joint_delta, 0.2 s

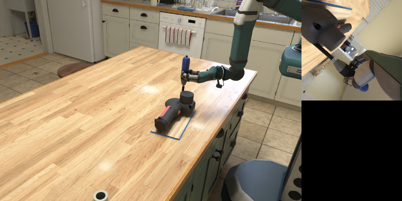R joints -39 59 123 -93 -91, 520 332 195, 100 4 2, -4 100 -1, 26, tips 15 26 124, 24 67 125, 7 67 125. Torso joints 698. Base. Camera 78 1395 653, 45 -76 -47, -85 -52 4

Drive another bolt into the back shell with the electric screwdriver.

R500506497500500485t505531488i497483495m499485494 B500500500
